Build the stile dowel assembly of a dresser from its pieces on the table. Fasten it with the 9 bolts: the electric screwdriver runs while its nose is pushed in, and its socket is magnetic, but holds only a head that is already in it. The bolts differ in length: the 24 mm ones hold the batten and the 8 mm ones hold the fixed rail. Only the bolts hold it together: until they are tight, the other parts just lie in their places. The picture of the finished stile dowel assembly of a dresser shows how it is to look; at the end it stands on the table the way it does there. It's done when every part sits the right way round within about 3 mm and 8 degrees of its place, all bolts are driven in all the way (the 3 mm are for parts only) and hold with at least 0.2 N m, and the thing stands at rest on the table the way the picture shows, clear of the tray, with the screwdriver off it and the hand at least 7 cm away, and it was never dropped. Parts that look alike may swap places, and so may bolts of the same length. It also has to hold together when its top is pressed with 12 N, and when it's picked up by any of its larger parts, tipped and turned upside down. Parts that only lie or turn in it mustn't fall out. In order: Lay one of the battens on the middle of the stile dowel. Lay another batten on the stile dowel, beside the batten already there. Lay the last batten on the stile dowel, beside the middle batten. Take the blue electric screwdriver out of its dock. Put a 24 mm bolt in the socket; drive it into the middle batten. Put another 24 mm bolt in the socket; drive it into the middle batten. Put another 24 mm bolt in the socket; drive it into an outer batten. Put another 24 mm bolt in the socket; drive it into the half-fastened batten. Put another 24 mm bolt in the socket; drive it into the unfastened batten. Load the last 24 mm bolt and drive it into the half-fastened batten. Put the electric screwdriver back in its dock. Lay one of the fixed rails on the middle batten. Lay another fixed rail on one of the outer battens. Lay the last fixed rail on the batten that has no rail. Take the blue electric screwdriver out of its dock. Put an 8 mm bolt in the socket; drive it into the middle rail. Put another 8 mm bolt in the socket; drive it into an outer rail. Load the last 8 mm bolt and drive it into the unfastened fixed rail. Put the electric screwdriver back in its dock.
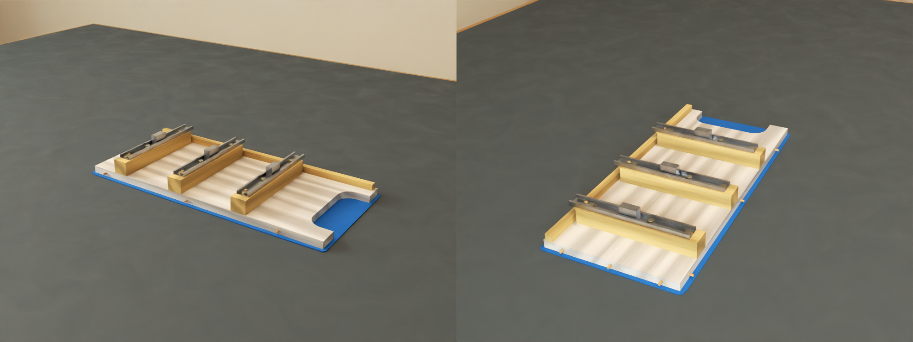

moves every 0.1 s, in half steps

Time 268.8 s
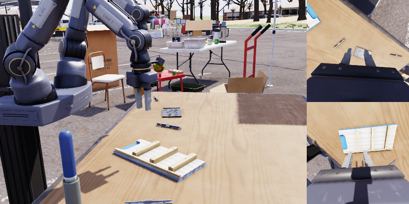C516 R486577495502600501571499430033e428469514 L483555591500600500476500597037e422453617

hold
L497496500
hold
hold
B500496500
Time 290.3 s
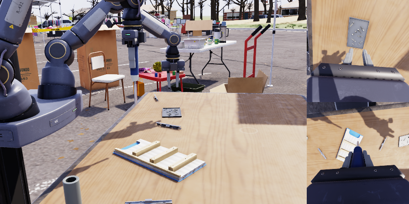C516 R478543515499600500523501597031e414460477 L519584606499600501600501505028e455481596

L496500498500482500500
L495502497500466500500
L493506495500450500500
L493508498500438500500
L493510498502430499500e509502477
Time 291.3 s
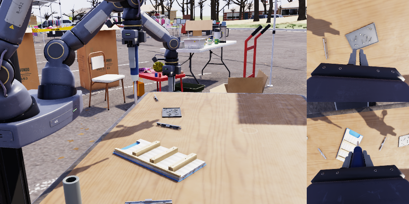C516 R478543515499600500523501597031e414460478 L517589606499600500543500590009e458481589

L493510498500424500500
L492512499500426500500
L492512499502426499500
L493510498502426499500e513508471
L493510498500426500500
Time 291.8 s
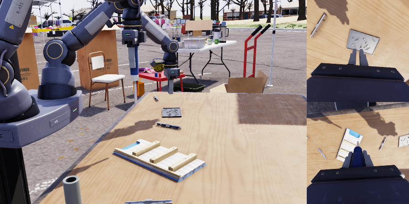C516 R478543515499600499523501597031e414460478 L516592606499600500477500597009e460483583

L493510498500424500500
L493510498500426500500
L493510498500424500500
L493508498500426500500
L493508498500426500500
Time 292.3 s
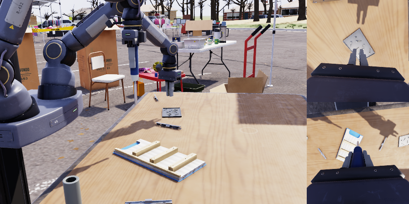C516 R478543515499600500523501597031e414460478 L514595606499600499426500567009e463485578

L493510498500426500500
L494510499502424499500
L493512501502424499500
L493510498500426500500
L493508498500428500500e514518473
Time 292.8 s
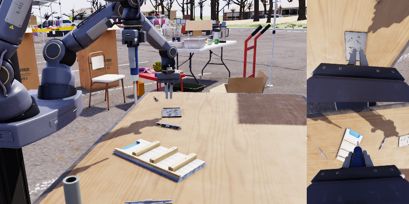C516 R478543515499600500523501597031e414460478 L513599606500600499400500500009e465488572

L493510498500424500500
L494510499500426500500
L493510501500426500500
L493510501502428499500
L492514499502432499500
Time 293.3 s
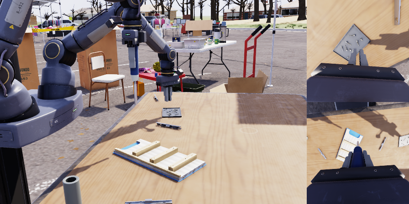C516 R478543515499600500523501597031e414460478 L512602606500600500421500438009e468492566

L494518499500440500500
L497524500500456500500
L497524500500472500500
L496522498500486500500
L497514500
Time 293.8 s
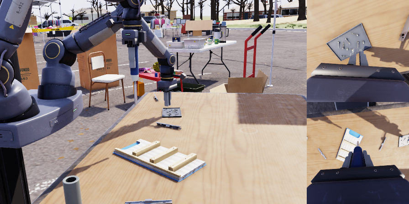C516 R478543515499600500523501597031e414460478 L511608606500600500443499418009e471497564

L497506500
hold
hold
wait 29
L499500498
L499502498502498499500
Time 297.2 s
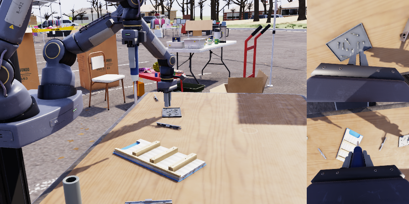C516 R478543515499600500523501597031e414460478 L511609606500600500443500418009e471498564

L497510497
L497518497500498500500
L499526498500498500500
L497530500
L497528500499498498500
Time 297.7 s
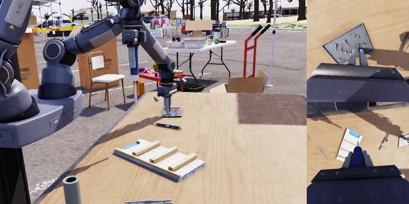C516 R478543515499600500523501597031e414460478 L511615606500600500444500417009e473501565

L499520498
L499514498
L500510497
L499506498
hold
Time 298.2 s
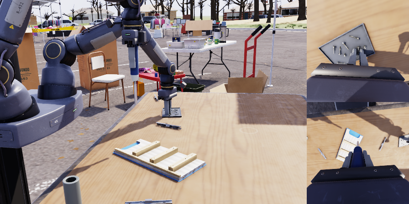C516 R478543515499600500523501597031e414460478 L512619606500600499444500417009e474504566

L496500498
hold
hold
hold
hold
hold
hold
L499498498
L499500498
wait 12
L497500500500500500497
hold
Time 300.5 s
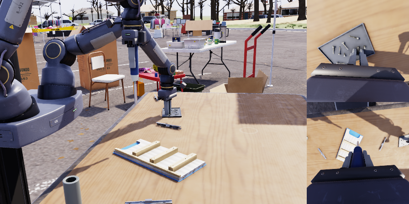C516 R478543515499600500523501597031e414460478 L511619606500600500444500417009e474504566

hold
hold
L497500497500500500497
hold
hold
L497500497500500500504
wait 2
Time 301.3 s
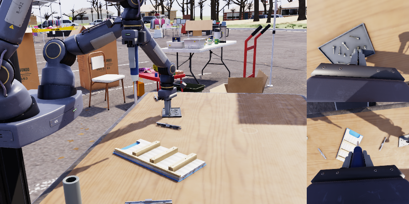C516 R478543515499600500523501597031e414460478 L512619606500600500444500417002e474504566

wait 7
R498496504 L496496498
R499492514 L496492498
R498484533 L497480497e497492490
R500476552 L496466493497502500500
R501472567 L491454476488510502500
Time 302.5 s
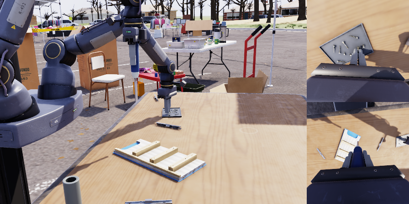C516 R479541521499600499523501597031e415461481 L511616605500600499444499417002e473502565

R502474571 L481448461477518504500
R503484560502500499500 L473444439464528504500
R502494543 L466442422453538503500
R500504521 L460444411445542499500
R498506507 L457448405439542496500
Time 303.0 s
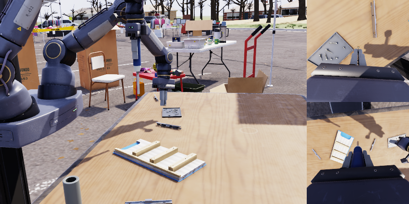C516 R480538535499600500523500597031e417465489 L504602590494594468425474439002e467490574

R499504498 L459452407438542492500e488490551
R497500497 L460456408439540489500
L460460408438536484500
L458464410436534483500
L457468414435530479500
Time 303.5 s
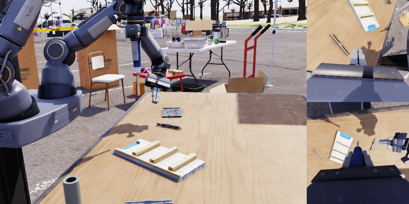C516 R480539535499600500523500597031e418465489 L494592567484566427408463487002e464489586

L455470412434526474500
L455476412436520473500
L458482412436518473500
L465484420443512475500e523560518
L471482431452508477500
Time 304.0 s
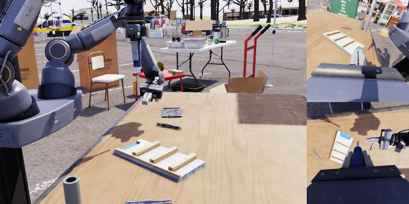C516 R480539535499600500523500597031e418465489 L484586545479522405403488519002e468500595

L474480441467504483500
L481482456482502491500
L488486471492502496500
L492492481
L495496491500500500500
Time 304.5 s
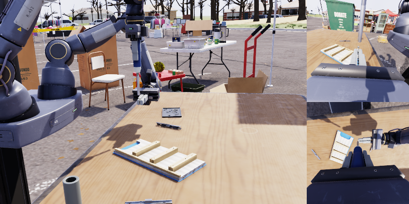C516 R480539535499600500523500597031e418465489 L480583535477507403403500523002e469504595

hold
hold
hold
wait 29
R499498498499506498500
R499504498499528498500
